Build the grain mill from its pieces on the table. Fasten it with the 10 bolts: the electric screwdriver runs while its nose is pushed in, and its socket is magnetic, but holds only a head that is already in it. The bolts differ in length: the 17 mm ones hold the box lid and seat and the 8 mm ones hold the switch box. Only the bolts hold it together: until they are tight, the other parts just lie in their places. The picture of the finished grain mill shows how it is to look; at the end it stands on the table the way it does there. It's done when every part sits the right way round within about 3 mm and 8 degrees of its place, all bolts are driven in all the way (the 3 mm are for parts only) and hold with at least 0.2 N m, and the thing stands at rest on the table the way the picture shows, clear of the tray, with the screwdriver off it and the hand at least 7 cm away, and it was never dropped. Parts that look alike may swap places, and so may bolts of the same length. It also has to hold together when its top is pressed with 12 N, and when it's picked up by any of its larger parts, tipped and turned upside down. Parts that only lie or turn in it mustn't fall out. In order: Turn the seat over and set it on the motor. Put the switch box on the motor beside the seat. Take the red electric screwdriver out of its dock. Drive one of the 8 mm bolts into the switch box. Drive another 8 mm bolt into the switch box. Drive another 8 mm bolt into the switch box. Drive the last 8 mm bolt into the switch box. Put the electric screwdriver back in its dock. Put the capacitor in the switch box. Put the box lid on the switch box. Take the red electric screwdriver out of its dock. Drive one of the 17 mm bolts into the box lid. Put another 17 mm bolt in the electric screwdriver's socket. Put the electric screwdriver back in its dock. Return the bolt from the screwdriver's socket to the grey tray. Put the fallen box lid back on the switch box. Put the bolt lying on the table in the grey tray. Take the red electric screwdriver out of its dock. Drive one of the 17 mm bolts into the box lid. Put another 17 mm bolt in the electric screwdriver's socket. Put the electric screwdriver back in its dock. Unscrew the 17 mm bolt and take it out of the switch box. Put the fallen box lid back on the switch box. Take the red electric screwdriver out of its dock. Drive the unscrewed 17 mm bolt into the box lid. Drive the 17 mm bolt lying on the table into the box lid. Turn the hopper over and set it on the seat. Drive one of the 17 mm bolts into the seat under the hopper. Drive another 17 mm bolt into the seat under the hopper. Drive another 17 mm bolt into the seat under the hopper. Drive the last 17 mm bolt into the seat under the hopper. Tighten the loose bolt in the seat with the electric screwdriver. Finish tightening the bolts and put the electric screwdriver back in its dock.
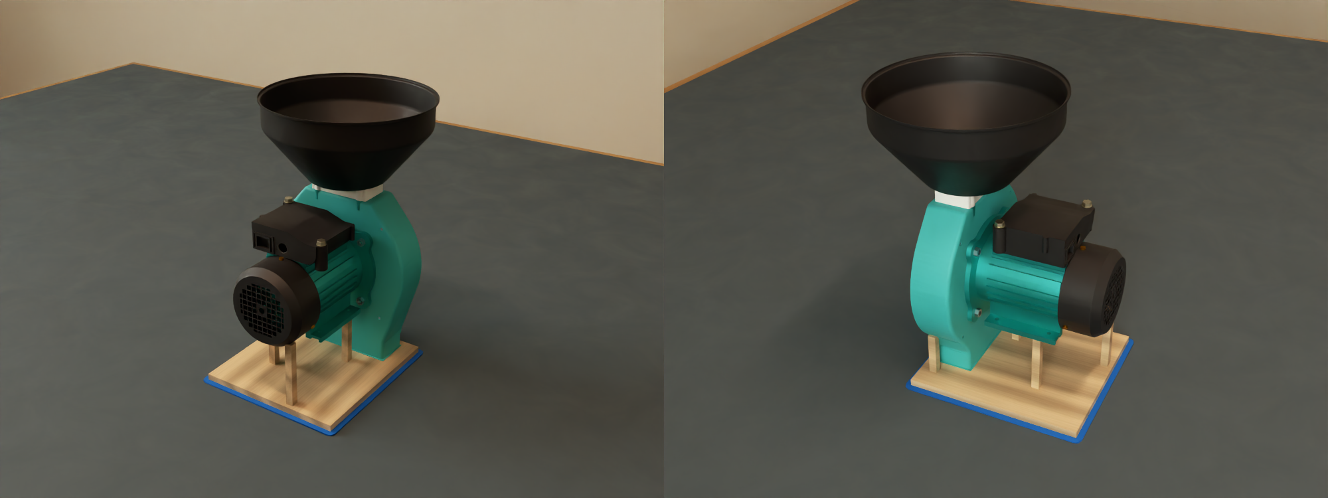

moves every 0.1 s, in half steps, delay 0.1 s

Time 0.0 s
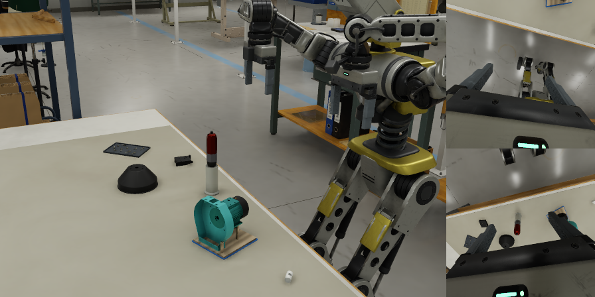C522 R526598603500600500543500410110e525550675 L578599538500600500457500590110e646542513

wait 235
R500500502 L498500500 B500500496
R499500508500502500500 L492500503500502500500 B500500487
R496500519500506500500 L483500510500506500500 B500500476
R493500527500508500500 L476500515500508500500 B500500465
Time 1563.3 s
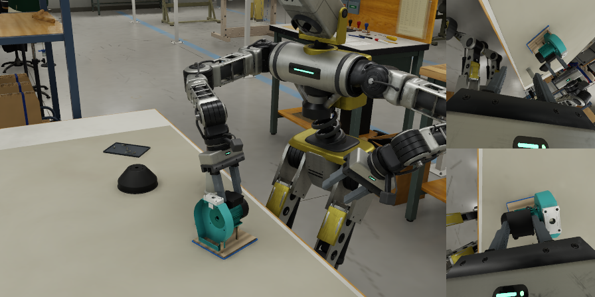C522 R506650533521596481430501428047e482595615 L566634510446571545419442494056e655595526

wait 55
L500500500
hold
hold
hold
hold
hold
hold
hold
hold
hold
hold
hold
hold
hold
hold
hold
hold
hold
hold
hold
hold
hold
hold
hold
hold
hold
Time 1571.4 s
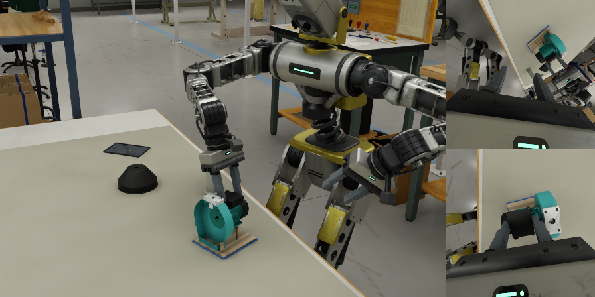C522 R506650533521596481430501428047e482595615 L566634510446571545419442494056e655595527

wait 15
R498500500
hold
hold
R496500502
hold
hold
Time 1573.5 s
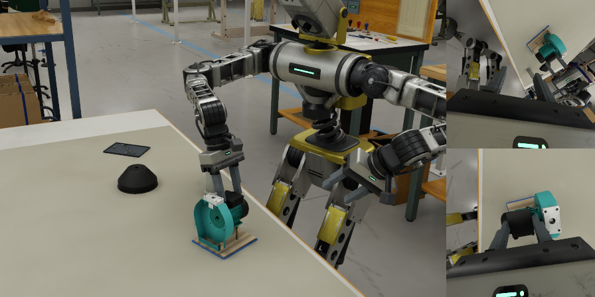C522 R506650533522596481430501428047e482595615 L566634510446571545419442494056e655595527

hold
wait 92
R498502500500500500508
hold
L500500500
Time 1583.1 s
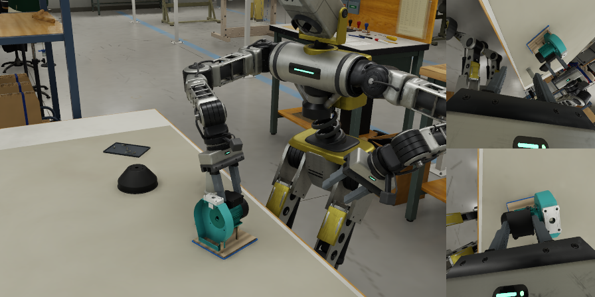C522 R506650533522596480430501428055e482595615 L566634510446571545419442494056e655595527

hold
R502498500e500490498
R502496500
R500492502
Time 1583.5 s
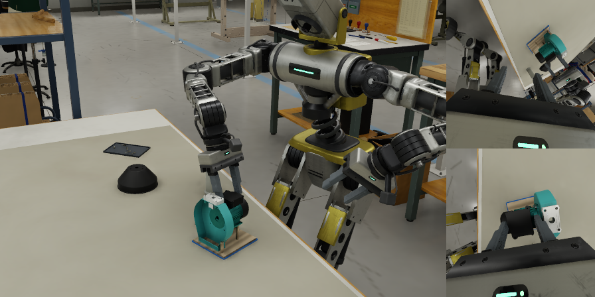C522 R506650533521596480430501428055e482593615 L566634510446571545419442494056e655596527

R498486504
R496484504
R496484504
R496486504
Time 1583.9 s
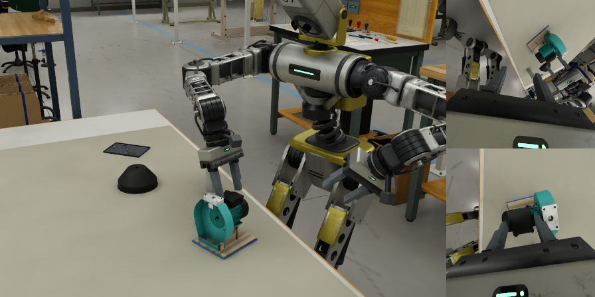C522 R506647534522596480430501428055e481592616 L566634510446571545419442494056e655596527

R496488502
R498492500
hold
hold
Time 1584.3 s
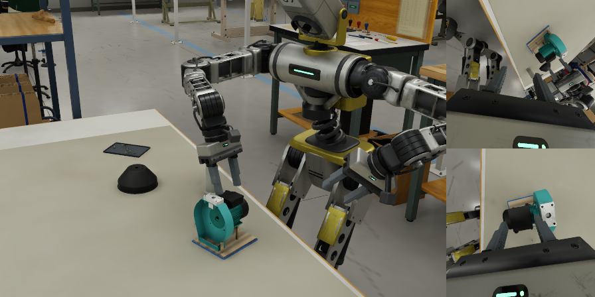C522 R505645534522596481430501428055e480591616 L566634510446571545419442494056e655596527

R500500500
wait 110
R500498500
R496490502
R491476507500496502497
R484462514498490502508
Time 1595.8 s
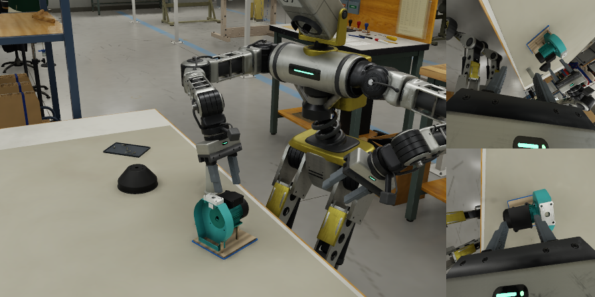C522 R504642535521596481431501427054e480590617 L566634510446571545419442494056e655596527

R478454519494482503508
R472454521493472505508
R471462524491462505500
R473480523487456508497
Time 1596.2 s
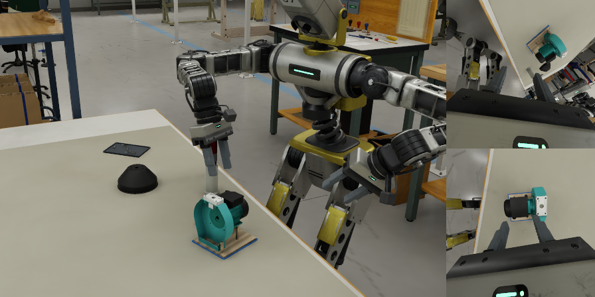C522 R498633540522595480448494415051e475586622 L566634510446571545419442494056e655596527

R472496521485450508500
R476508519485448510497e483506524
R480514516485448510500
R482516514483448510497
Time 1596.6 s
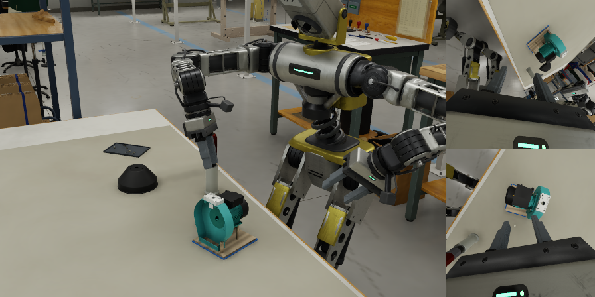C522 R493633544524595478480482404045e472587627 L566634510446571545419442494056e655595527

R483516512483448510500
R483516512483446510497
R485518512481446512500
R485520512481448512497
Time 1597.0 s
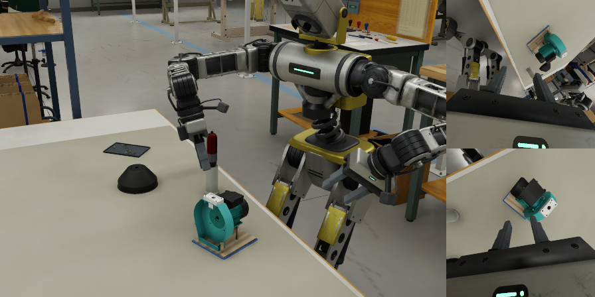C522 R489637547526593475527468409039e469592633 L566634510446571545419442494056e655595527

R487520510481448512500e492510517
R487520510481446512497
R489520509481446512500
R489522509481448512497
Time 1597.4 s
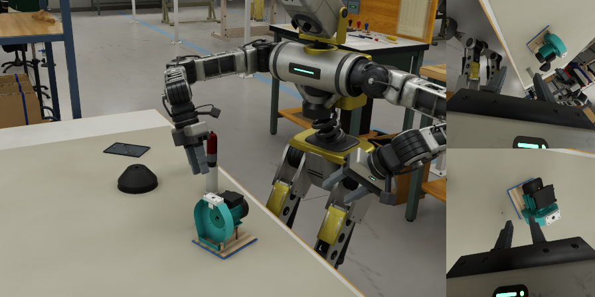C522 R487641549528592473559461429033e468594635 L566634510446571545419442494056e655595527

R489526509482448514500
R489528507480448514497
R489530507480448514500
R489530509480448514497
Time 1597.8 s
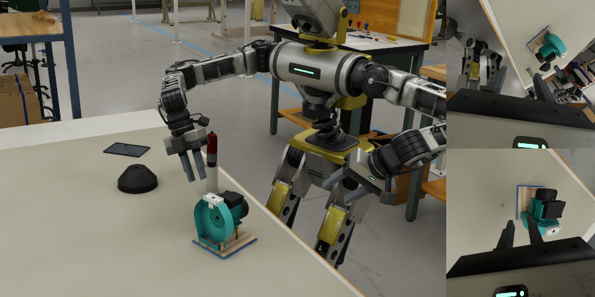C522 R484647551530591471585461465027e467599639 L566634510446571545419442494056e655595527

R489532509480448514500e498516514
R491536509478448515497
R491538507478448515500
R491540507478448517497
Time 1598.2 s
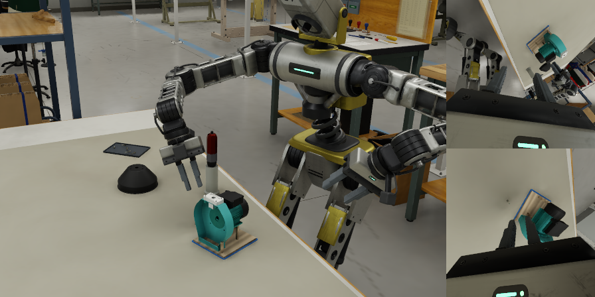C522 R482656553533589468595470513021e467605643 L566634510446571545419442494056e655595527

R491542505478448517500
R491546507478448517497
R491546505478450517500
R491540505480456514500
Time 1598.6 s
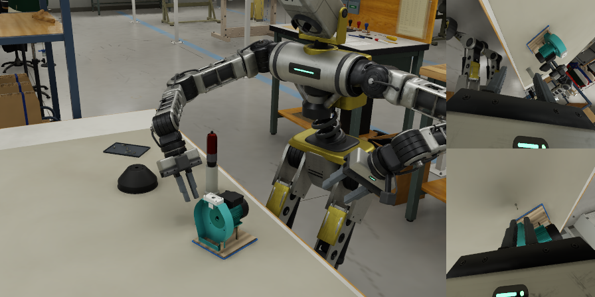C522 R480666554534588466584487553015e468611645 L566634510446571545419442494056e655595527

R495534505481462512500e503512506
R496524504487474510500
R496514502493486507500
hold
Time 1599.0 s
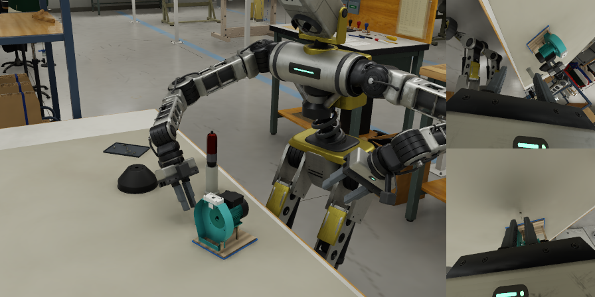C522 R479671555535587465571500570015e468613645 L566634510446571545419442494056e655595527

R500502502500498500500
hold
hold
hold
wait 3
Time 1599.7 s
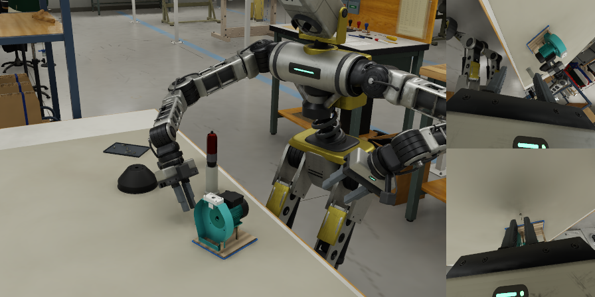C522 R479671555536587465570500571015e468613646 L566634510446571545419442494056e655595527

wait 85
R502502498
R504506496
R507514493
R509520491500500500497
R509520491500500500508
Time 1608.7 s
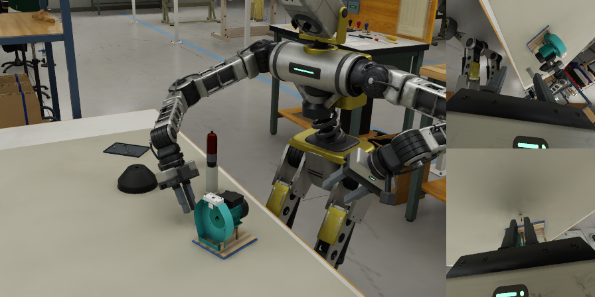C522 R480674554536587465570499571015e470615644 L566634510446571545419442494056e655595527

R509518491
R507514493500500502497
R505512495
R504510496
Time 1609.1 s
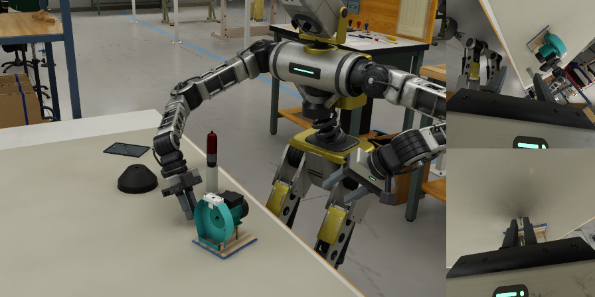C522 R482677553535587465570500571010e471616642 L566634510446571545419442494056e655595527

R504508496
R504506498
R502504498
R500502498
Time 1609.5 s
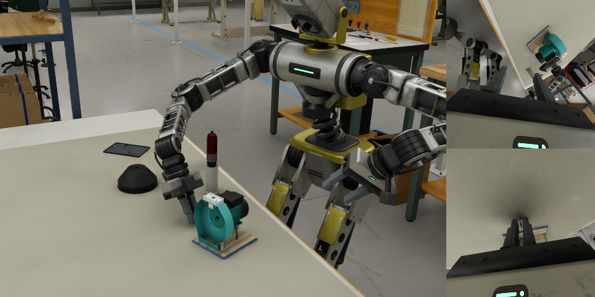C522 R482679552535587465570500571010e472617641 L566634510446571545419442494056e655595527

hold
R500500500
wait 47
R500500500500500500497
hold
hold
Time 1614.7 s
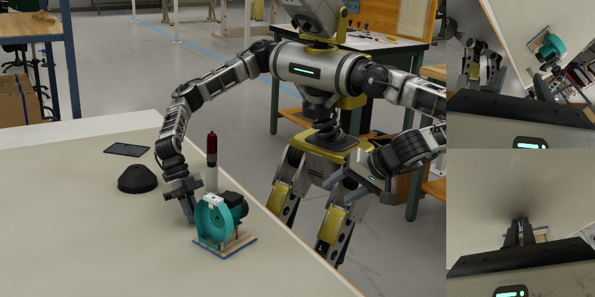C522 R482679552535587465570500571004e472617641 L566634510446571545419442494056e655595527

R500500500500500500497
hold
hold
hold
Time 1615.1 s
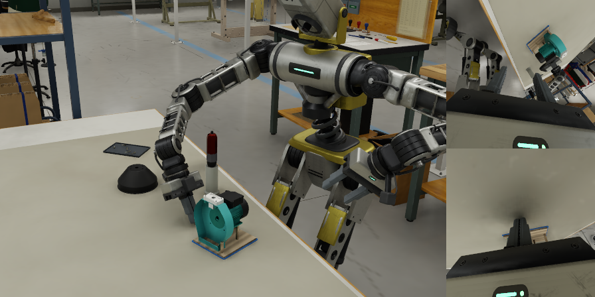C522 R482679552535587465570500571001e472617641 L566634510446571545419442494056e655595527

R500498500
R500496500500500500508
R500492500
R500486500
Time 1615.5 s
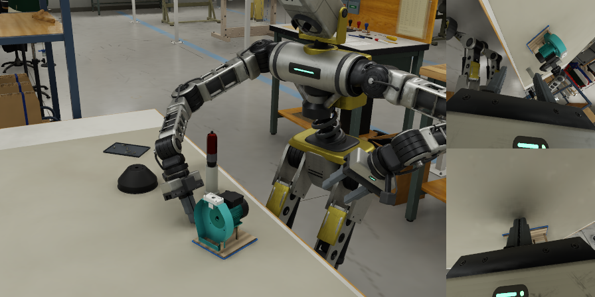C522 R483679552535587465570500571002e471617641 L566634510446571545419442494056e655595527

R500478502
R500472502
R500472500
R500472500
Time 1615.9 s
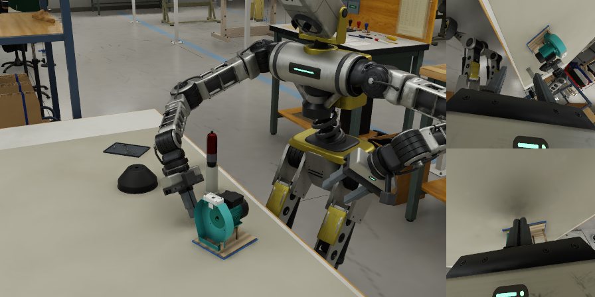C522 R483673552535587465570500571002e470615642 L566634510446571545419442494056e655595527

R500478500
R500486500
R500494500
hold
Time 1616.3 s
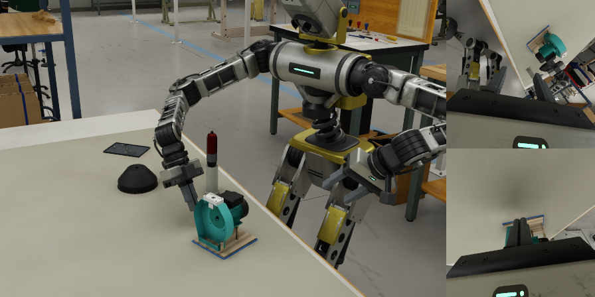C522 R482669552535587465570500571002e469613642 L566634510446571545419442494056e655595527

hold
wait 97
R495496509500500502500
R490492521503498506500
R481488541505498509500
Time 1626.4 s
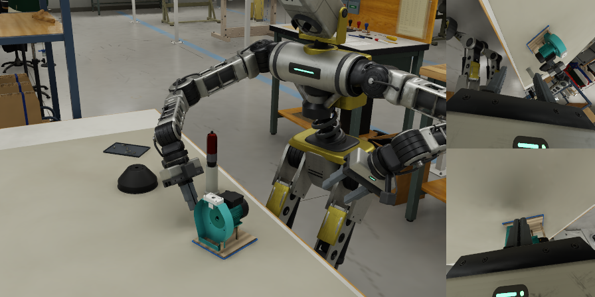C522 R482669553535587465570500571002e469613643 L566634509446571545419442494056e655595527

R471484560508498515500e477472545
R463480577510496519500
R458480586513496521500
R456484590515496522500
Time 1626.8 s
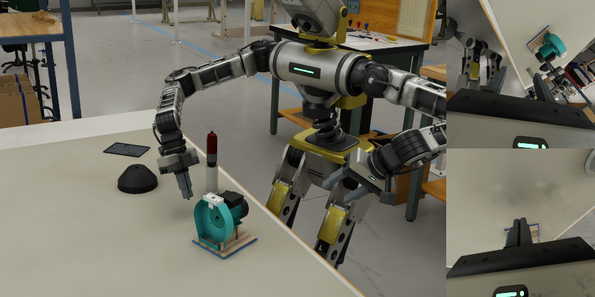C522 R476665565525592471569504572002e464608653 L566634510446571545419442494056e655595527

R456486590515496522500
R456490590514496520500
R456494590514494520500e493472561
R456498590515494522500
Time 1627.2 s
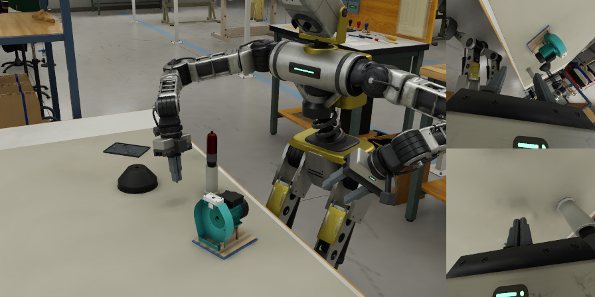C522 R466662585510598481566508575002e462602668 L566634510446571545419442494056e655595527

R456500590515496522500
R456498590514496520500
R456500592514496520500
R456500592515496522500
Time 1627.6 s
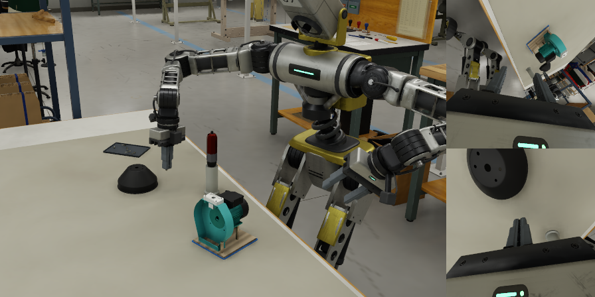C522 R455662608492599493561511579002e463597685 L566634510446571545419442494056e655596527

R456502590517496522500
R458502590516496520500
R458504590516496520500e520484554
R456504590516496520500
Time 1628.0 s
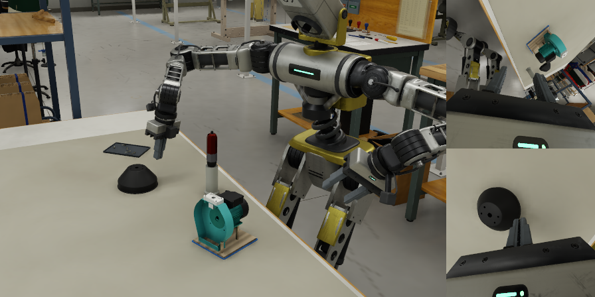C522 R447662626477597503557511582002e466595695 L566634510446571545419442494056e655596527

R454502590516496520500
R454506590516496520500
R456508590516496520500
R458510590518496520500
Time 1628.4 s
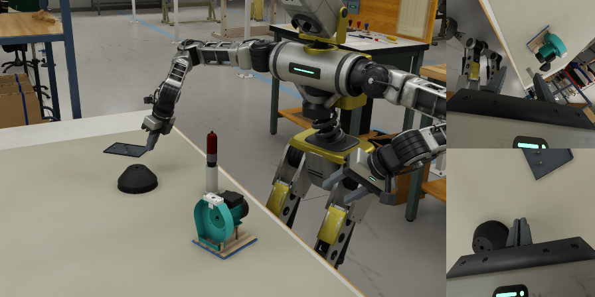C522 R436663649461591515552508585002e473592709 L566634510446571545419442494056e655595527

R458512590518498520500
R456516590516498518500
R456520588516496518500
R461522581516498518500
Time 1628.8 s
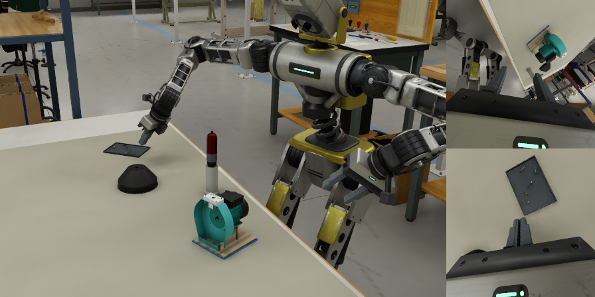C522 R426666669447581526549504587002e479591716 L566634510446571545419442494056e655595527

R466526574516498516500
R473528558512498513500
R482532538507498507500
R490530519504500504500
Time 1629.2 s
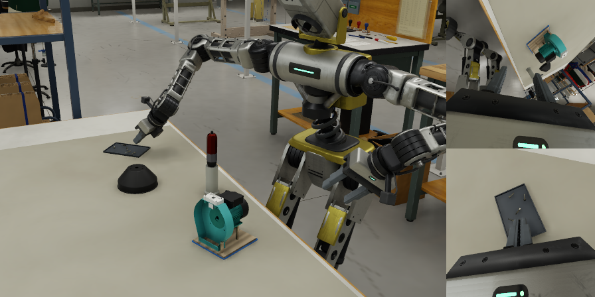C522 R419672684439572532547500588002e480591718 L566634510446571545419442494056e655595527

R497526506502500502500
R500520500
R500514500
R500508500
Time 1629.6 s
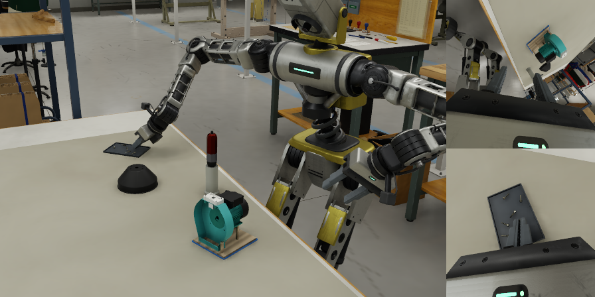C522 R418678685438571534547500588002e478593716 L566634510446571545419442494056e655595527

R502504500
R502502500
hold
hold
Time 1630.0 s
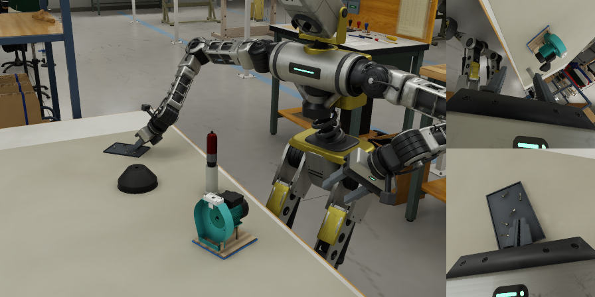C522 R418678685438571533547500588002e478593716 L566634510446571545419442494056e655595527

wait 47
R500500500500500500514
R500500500500500500507
R500500500500500500497
R500498500
